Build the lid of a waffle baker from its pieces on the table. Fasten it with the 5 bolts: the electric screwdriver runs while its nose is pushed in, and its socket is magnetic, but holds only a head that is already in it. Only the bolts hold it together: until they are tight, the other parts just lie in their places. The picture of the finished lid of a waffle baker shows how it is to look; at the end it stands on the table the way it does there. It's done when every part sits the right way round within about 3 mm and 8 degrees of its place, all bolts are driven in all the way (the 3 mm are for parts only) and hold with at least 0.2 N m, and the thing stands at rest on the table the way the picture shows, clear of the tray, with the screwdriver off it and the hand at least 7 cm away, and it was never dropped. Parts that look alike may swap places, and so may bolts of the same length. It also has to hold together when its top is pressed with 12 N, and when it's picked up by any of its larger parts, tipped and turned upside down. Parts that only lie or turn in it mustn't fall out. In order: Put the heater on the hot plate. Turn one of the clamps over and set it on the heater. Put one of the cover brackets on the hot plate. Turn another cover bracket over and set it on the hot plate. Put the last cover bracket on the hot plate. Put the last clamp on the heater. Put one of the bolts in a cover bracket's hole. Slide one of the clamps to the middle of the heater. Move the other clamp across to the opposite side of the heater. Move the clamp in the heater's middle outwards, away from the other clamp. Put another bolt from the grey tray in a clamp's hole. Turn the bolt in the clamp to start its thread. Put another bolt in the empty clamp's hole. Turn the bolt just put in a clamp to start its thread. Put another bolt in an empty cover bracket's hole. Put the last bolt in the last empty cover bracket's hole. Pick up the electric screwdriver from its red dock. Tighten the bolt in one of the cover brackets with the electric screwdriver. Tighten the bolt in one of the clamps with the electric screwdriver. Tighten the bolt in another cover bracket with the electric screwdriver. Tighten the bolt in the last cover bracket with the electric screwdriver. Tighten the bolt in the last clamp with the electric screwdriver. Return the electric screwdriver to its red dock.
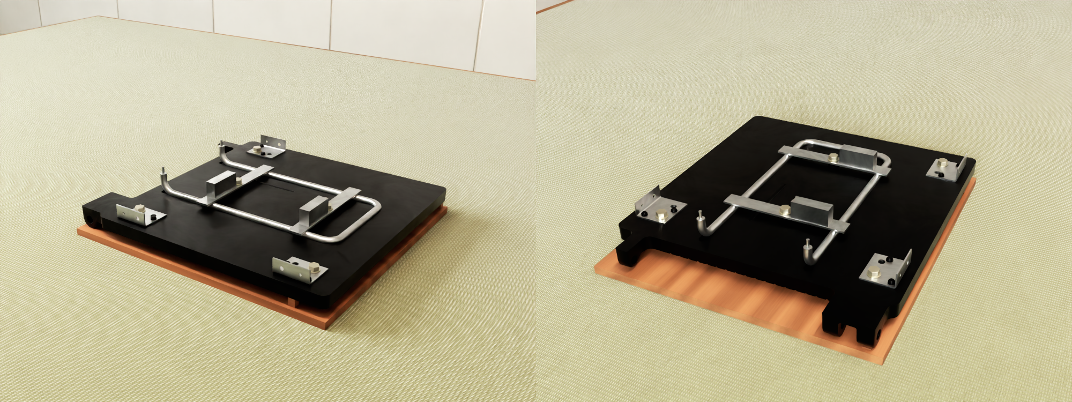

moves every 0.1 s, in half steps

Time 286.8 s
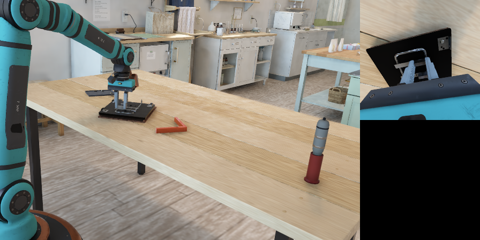C519 R445630645500600499401500515027

R501504498
R500506500
hold
R501498498
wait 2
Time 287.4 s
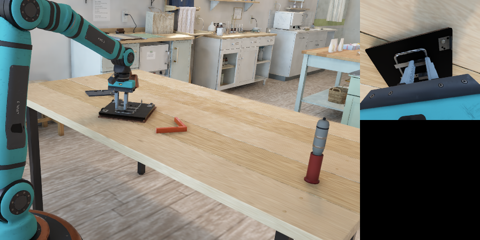C519 R446631645500600499401500515027

hold
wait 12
R498498499500500500515
R498498499500500500510
hold
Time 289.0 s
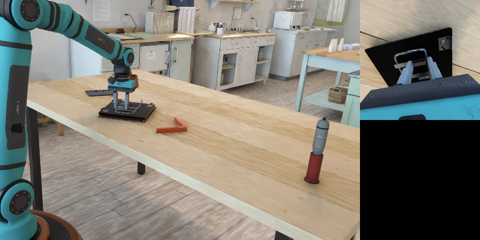C519 R445631645500600499401500515037

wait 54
R501492498
R499484498
R499474498
R501466498500500500506
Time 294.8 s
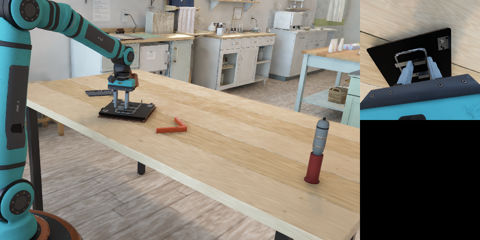C519 R445629645500600499401500515037

R502468515
R506474537
R507488556502500499500
R508500560
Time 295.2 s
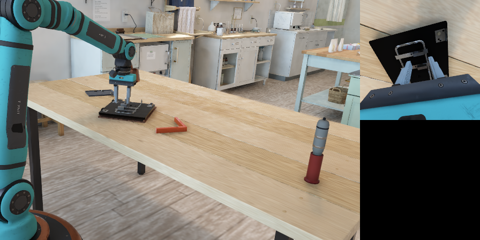C519 R446625650500600499401500515043

R505508547
R502514530502500499503
R501510513
R499504502502500501495
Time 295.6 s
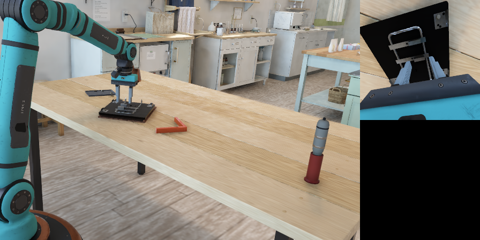C519 R447627657501600500401501515046

R501500498500500500500
hold
hold
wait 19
R499500498
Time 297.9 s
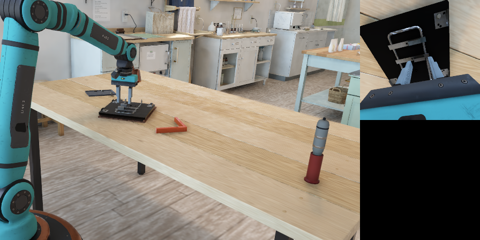C519 R447627657501600500401501515041

R498508493
R498516491500500500496
R500518492
R499514496
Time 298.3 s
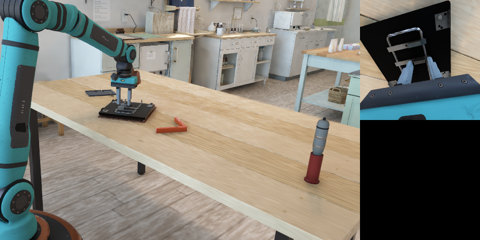C519 R447629656501600500401501515037

hold
hold
R501498498
R501498498502502501463
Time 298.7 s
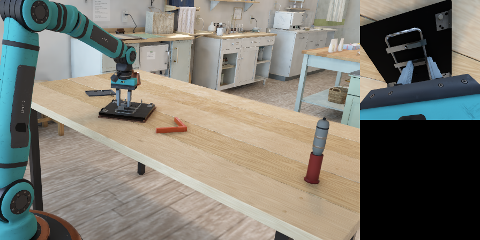C519 R447631656501600500401501515037

hold
hold
R499498498500500500500
hold
hold
R501498498
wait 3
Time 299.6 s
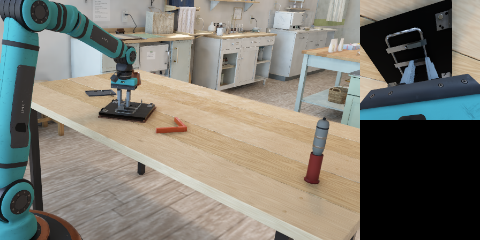C519 R447631656501600500401501516027

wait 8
R500484500
R501466504
R504454524500498500500
R507454548
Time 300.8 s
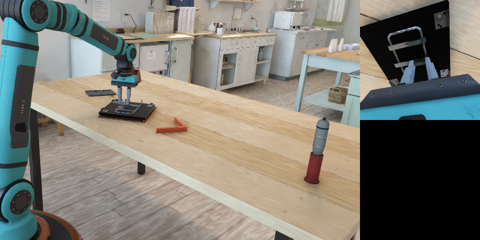C519 R447626657501600500401501516027

R509478557498498501500
R509508550
R506526529
R504528514
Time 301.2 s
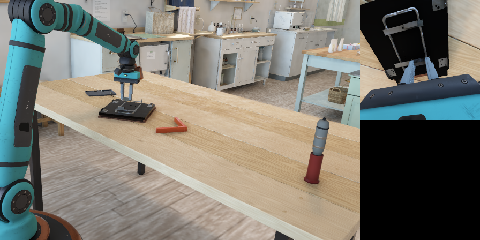C519 R449626666500600499401500515027

R501518502
hold
hold
hold
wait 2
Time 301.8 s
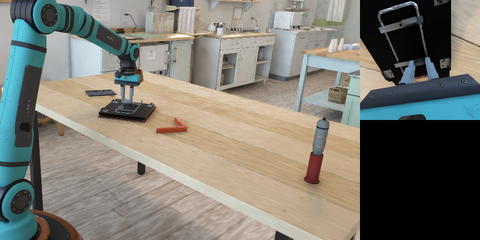C519 R449629667500600499401500515027

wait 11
R501500498
R501502498
R500504500
R498504499
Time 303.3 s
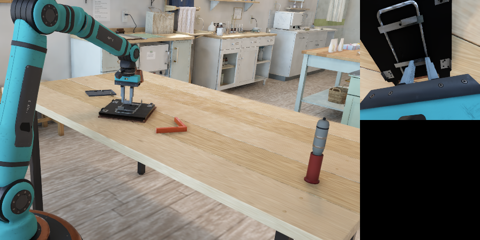C519 R449630667500600499401500515027

R499504498
R499504498
R501504498
R501504498
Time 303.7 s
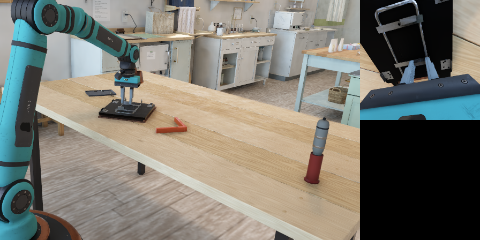C519 R449631667500600499401500515027

R501496498
hold
hold
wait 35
R499498496
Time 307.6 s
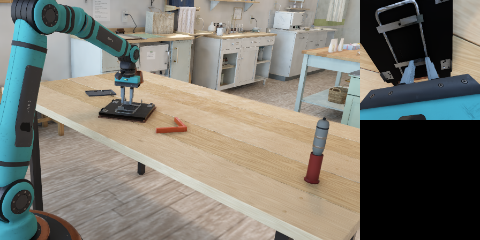C519 R449630667500600499401500515027

hold
hold
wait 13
R501498498500500500514
R501498498500500500510
